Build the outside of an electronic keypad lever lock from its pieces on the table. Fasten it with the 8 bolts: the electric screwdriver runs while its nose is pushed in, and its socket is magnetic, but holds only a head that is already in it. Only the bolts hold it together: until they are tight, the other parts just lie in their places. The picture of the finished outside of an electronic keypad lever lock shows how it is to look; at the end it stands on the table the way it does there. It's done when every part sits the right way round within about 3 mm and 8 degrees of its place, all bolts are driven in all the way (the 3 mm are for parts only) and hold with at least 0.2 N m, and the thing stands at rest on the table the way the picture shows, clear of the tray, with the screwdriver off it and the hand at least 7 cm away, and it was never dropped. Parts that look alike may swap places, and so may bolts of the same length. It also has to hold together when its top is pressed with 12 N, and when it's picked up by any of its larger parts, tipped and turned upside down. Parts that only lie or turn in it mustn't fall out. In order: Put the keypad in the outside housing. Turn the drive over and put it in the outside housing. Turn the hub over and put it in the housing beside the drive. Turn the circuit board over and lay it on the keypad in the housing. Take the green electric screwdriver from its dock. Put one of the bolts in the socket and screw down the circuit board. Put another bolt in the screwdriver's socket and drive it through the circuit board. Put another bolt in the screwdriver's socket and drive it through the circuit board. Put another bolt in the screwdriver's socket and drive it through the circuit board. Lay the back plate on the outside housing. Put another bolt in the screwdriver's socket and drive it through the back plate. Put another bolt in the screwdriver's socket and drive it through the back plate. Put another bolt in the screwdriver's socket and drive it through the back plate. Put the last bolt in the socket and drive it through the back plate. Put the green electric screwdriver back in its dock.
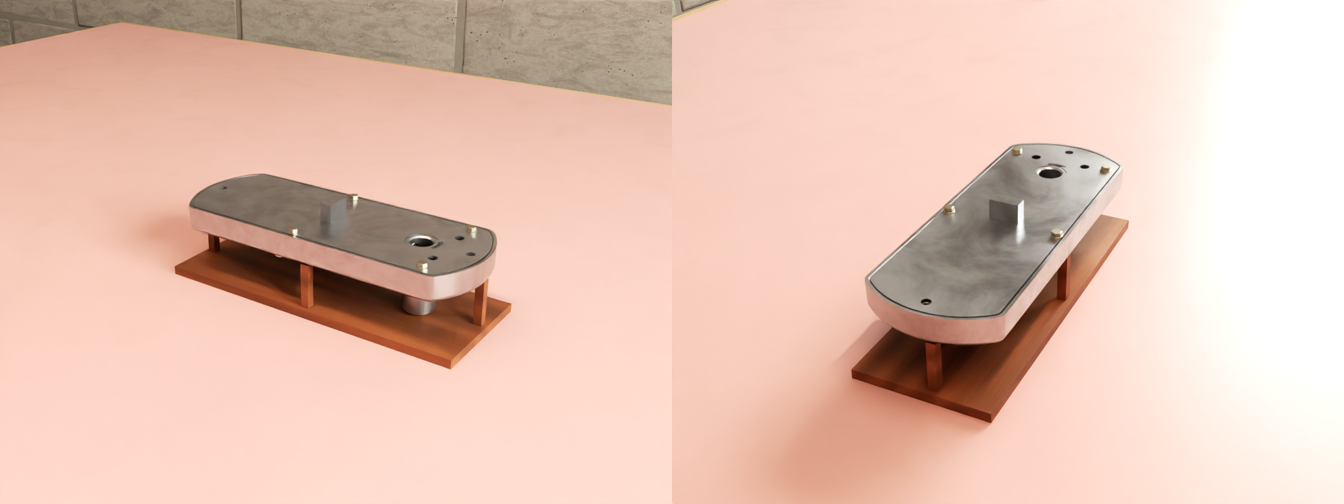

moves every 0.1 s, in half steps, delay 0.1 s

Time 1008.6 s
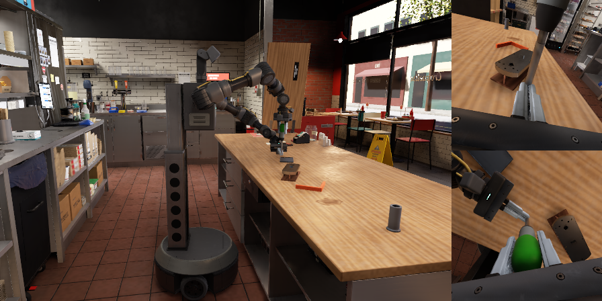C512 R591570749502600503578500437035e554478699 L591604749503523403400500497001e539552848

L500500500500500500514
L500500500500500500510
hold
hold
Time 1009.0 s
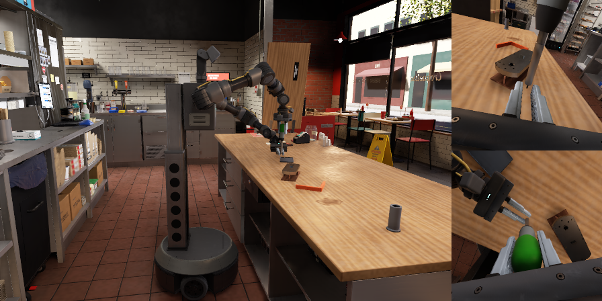C512 R591570749502600503578500437035e554478699 L591604749503523403400500497015e539552847

hold
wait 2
R498494499 L498498508
R499492497 L499494518
R500488491 L496490537503500504500
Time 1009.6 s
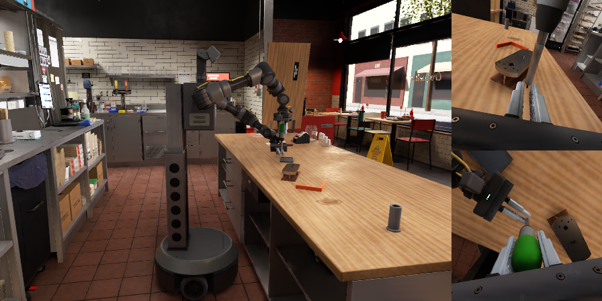C512 R591570749502600503578500437035e554478699 L591604749503523403400500497011e539552848

R503488486 L493488551509498509500
R505490478 L488486564516494520500
R505494471 L481486567524490531500
R508496465 L474486563531484544500
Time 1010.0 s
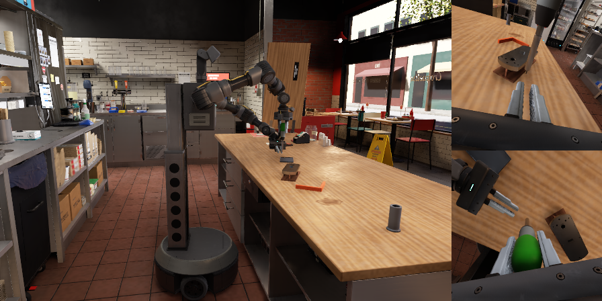C512 R592568747502600503578500437035e554476697 L590602758503529404400494495011e537547855

R509498464 L470484559538478551500
R509500464 L470482554542472553500
R508500465 L471484553543470551500
R509500466 L470484554541466550500
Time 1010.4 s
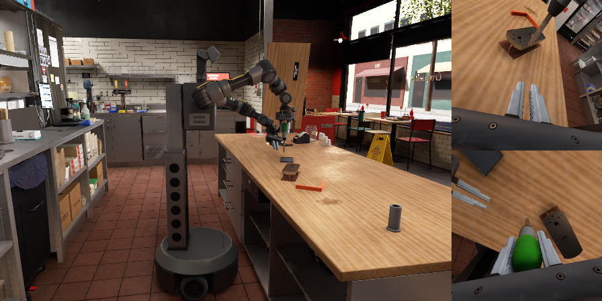C512 R594568740502600503578500437035e555475691 L584599770503551414409466476011e534535865

R509502466 L469484556542462548500
R508502465 L468484558542458544500
R506502464 L468482558544456540500
R508500465 L468482558543452537500e505444503
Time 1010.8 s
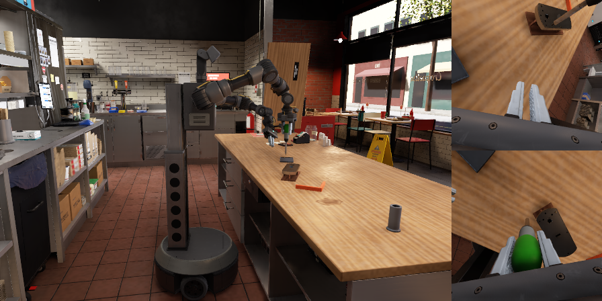C512 R595569733502600503578500437035e556475686 L578596782502574433434450443011e532524869

R509500464 L470480559543450535500
R508504465 L469482561543448530500
R506508469 L469482561543446526500
R503514474 L467482560545444522500
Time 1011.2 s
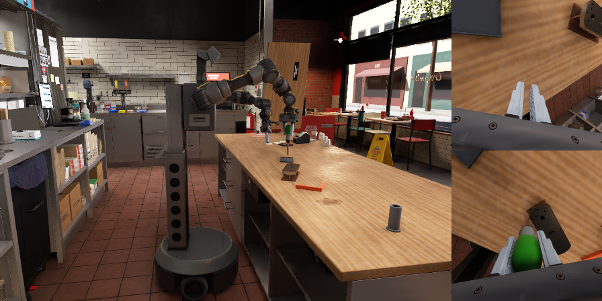C512 R597570726502600503578500437035e556475680 L572592793502590457470459414011e533514870

R502518480 L470480559545444518500e522446476
R502518488 L472484555541446513500e522436473
R500514496 L473492554536452509500e517434473
R500506500 L473506545527464506500e513450475
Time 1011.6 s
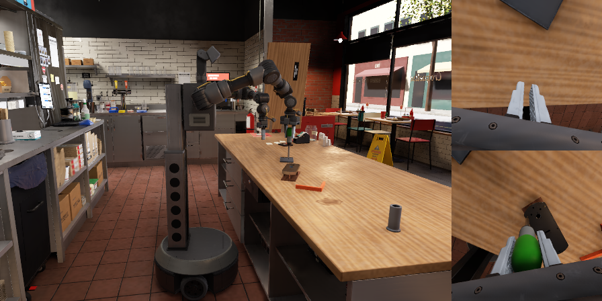C512 R598573722502600503578500437035e558477677 L566589805501599485510485402011e536504866

R497504501 L478516536519476503500e510468482
R499500502 L486518522511486501500
L492516511
L495510504
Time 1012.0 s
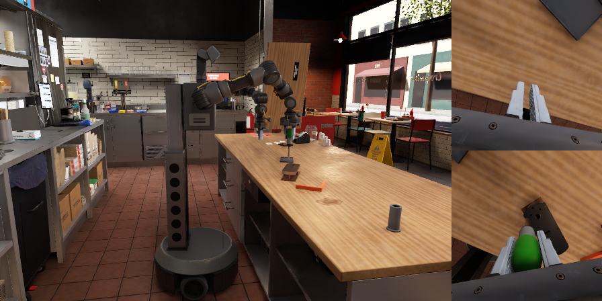C512 R598575722502600503578500437035e558478677 L562591813500600499529499404011e537497863

L498506504
hold
hold
hold
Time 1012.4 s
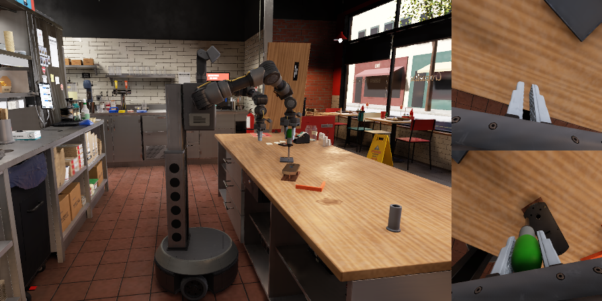C512 R598575722502600503578500437035e558478677 L562592814500600500530500405011e537498864

hold
hold
L498500499
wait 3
L500500500
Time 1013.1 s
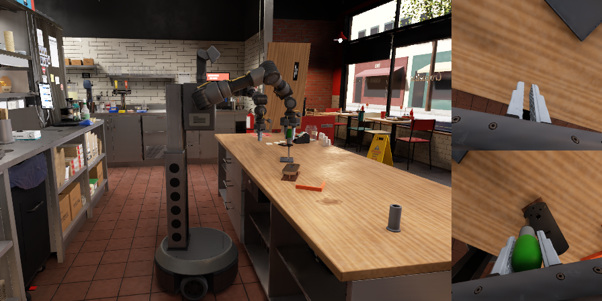C512 R598575722502600503578500437035e558478677 L561592813500600500530500405011e537499864

hold
hold
hold
hold
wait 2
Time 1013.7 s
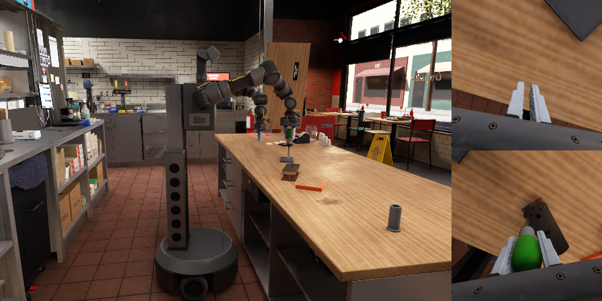C512 R598575722502600503578500437035e558478677 L561593813500600500530500405011e537499864

hold
hold
hold
hold
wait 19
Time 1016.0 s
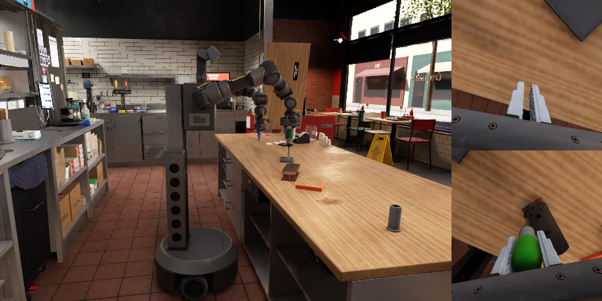C512 R598575722502600503578500437035e558478677 L561593813500600500530500405011e537499864

hold
hold
hold
hold
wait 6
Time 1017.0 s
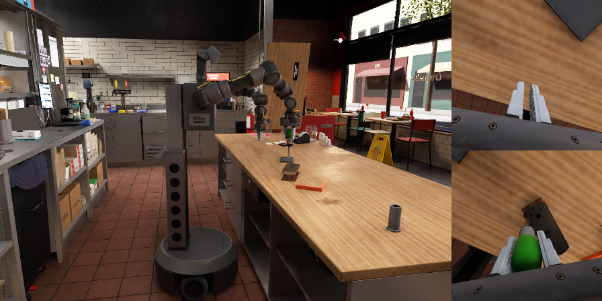C512 R598575722502600503578500437035e558478677 L561593813500600500530500405011e537499864

hold
hold
hold
hold
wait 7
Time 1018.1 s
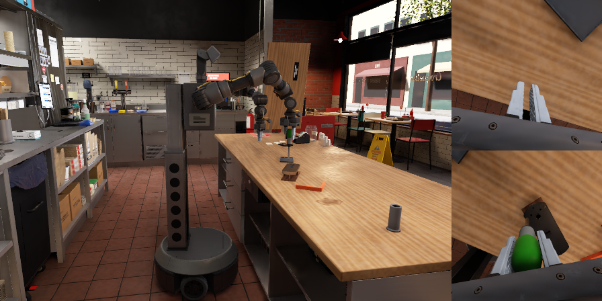C512 R598575722502600503578500437035e558478677 L561593813500600500530500405011e537499864

hold
R500500500
R498506499
R498512499
R500518500
R502520501
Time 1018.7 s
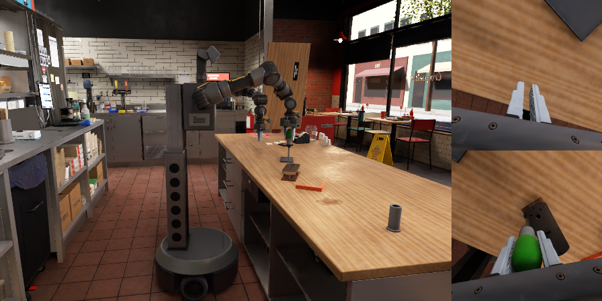C512 R598576722502600503578500437035e558479677 L561593813500600500530500405011e537499864

R502518501499500502500
R499512502497502501500
hold
R498502499
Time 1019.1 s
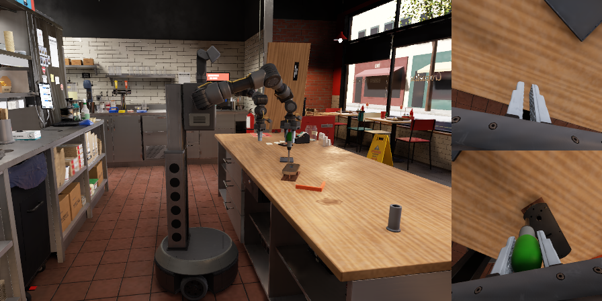C512 R598580722501600502578500437035e559482679 L562593813500600500530500405011e537499864

R499500497503500499500
hold
R498498499
R496500498
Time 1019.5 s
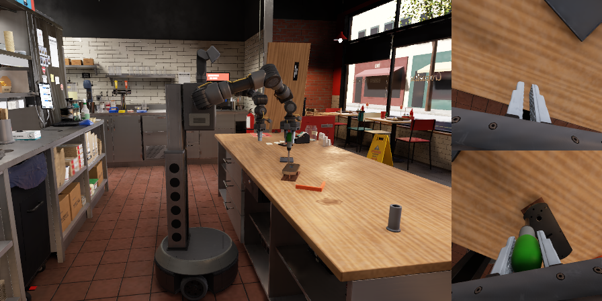C512 R598581722502600502577500437035e559482678 L561593813500600500530500405011e537499864

R497500496
R499502497
R500504500
R500506500
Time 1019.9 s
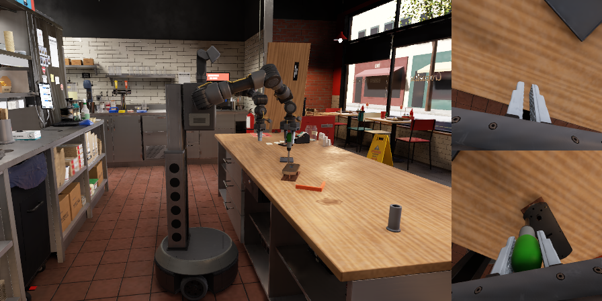C512 R598581722502600503577500437035e559482677 L561593814500600500530500405011e537499864

R502504501
R502504501
R501504503
R499502502
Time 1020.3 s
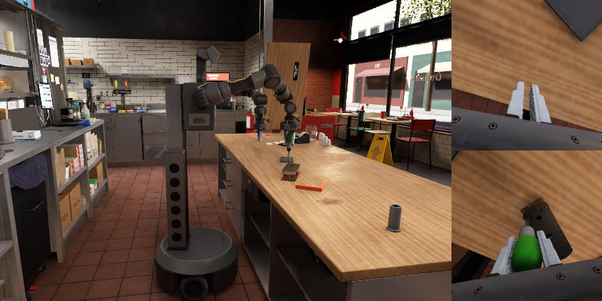C512 R598582722502600502577500437035e560483678 L561592813500600500530500405011e537499864

R496502500
R497502496
R500502496
R502502496
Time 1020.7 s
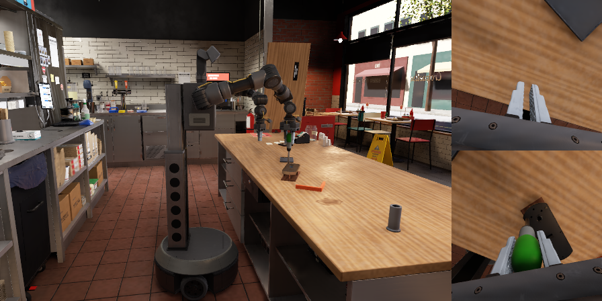C512 R598582722503600502577500437035e560483677 L561593813500600500530500405011e537499864

R502502501
hold
hold
hold
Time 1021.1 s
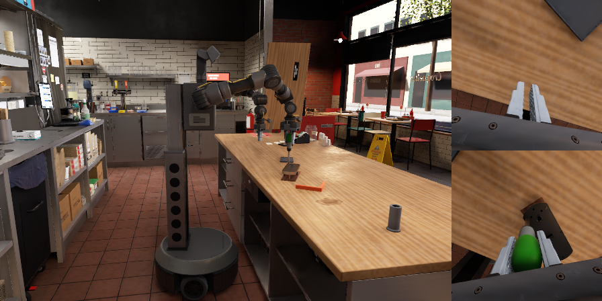C512 R598582722502600503577500437035e560483678 L561593813500600500530500405011e537499864

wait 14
R500504500
R500506500
hold
R500508500
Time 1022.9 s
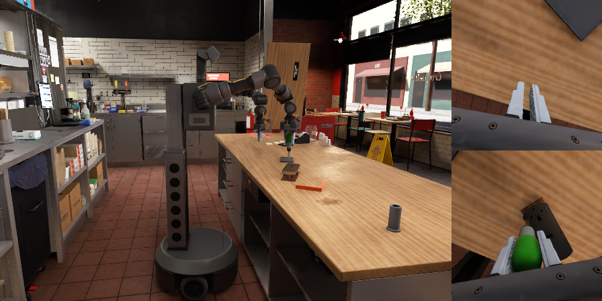C512 R598582722502600502577500437035e560483678 L561592813500600500530500405011e537499864

hold
R500508500
R500508500
hold
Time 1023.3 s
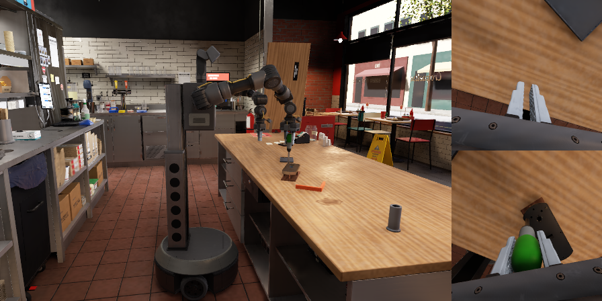C512 R598582722502600502577500437035e560483678 L561592813500600500530500405011e537499864

R500508500
R500510500
hold
hold
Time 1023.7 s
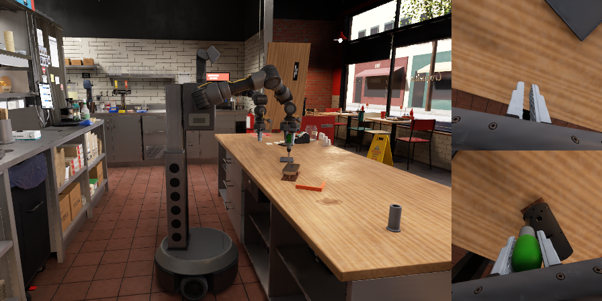C512 R598583722502600502577500437035e560484678 L561592813500600500530500405011e537499864

hold
R500510500
hold
hold
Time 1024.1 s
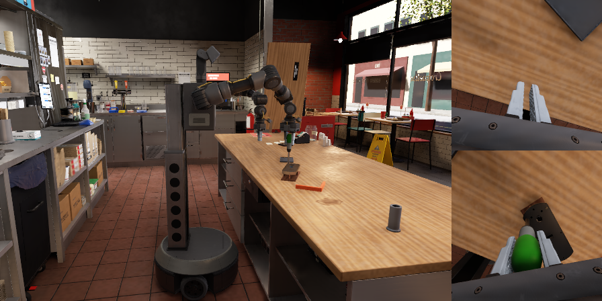C512 R598583722502600502577500437035e560484678 L561592813500600500530500405011e537499864

hold
R500510500
hold
hold
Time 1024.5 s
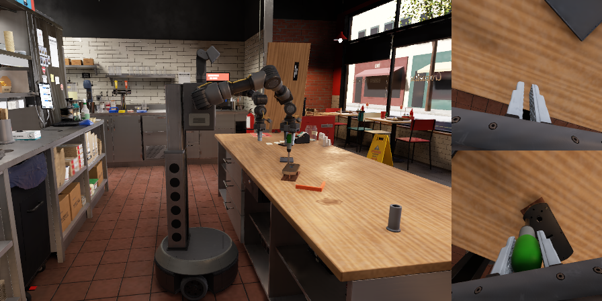C512 R598583722502600502577500437035e560484678 L561592813500600500530500405011e537499864

hold
R500510500
hold
hold
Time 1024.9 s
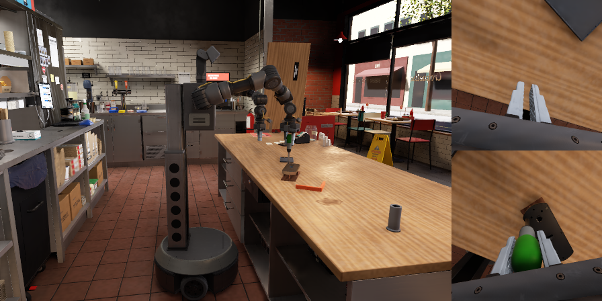C512 R598583722502600502577500437035e560484678 L561592813500600500530500405011e537499864

R500510500
hold
hold
R500510500
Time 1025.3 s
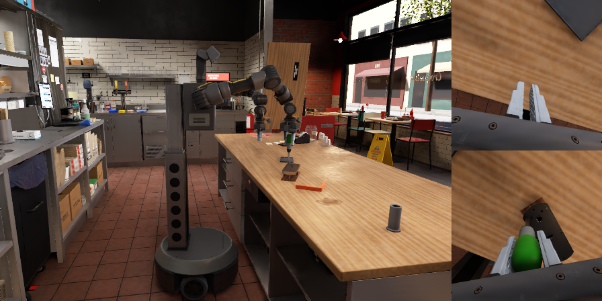C512 R598583722502600502577500437035e560484678 L561592813500600500530500405011e537499864

hold
hold
R500510500
hold
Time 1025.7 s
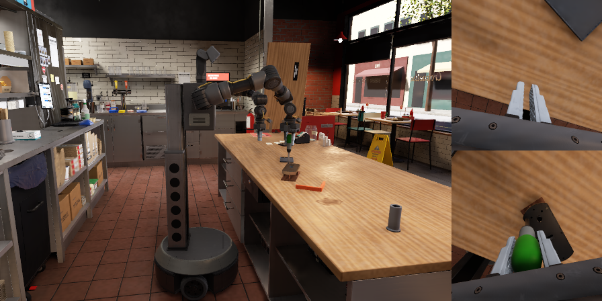C512 R598583722502600502577500437035e560484678 L561592813500600500530500405011e537499864

hold
R500510500
hold
R500512500
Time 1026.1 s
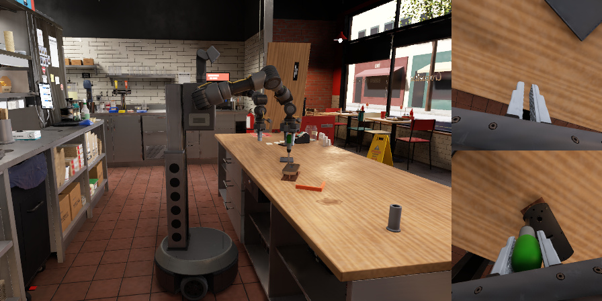C512 R598583722502600502577500437035e560484678 L561592813500600500530500405011e537499864

hold
R500510500
hold
hold
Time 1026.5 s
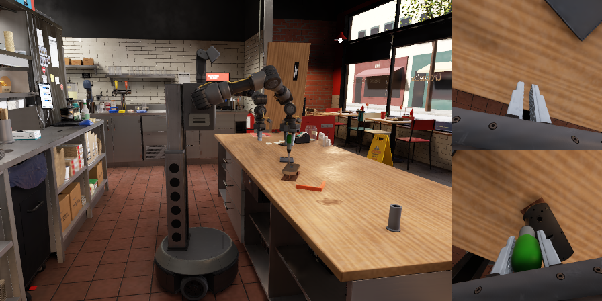C512 R598584722502600502577500437035e560484678 L561592813500600500530500405011e537499864

hold
R500510500
hold
hold
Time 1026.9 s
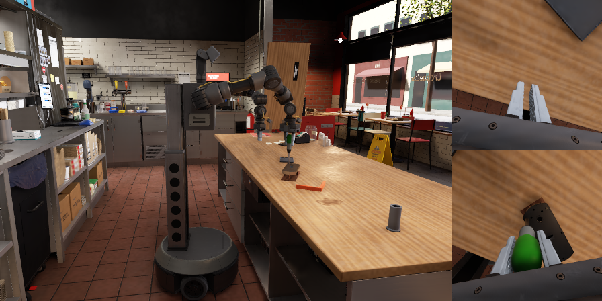C512 R598584722502600502577500437035e560484678 L561592813500600500530500405011e537499864

hold
Re521580461
hold
hold
hold
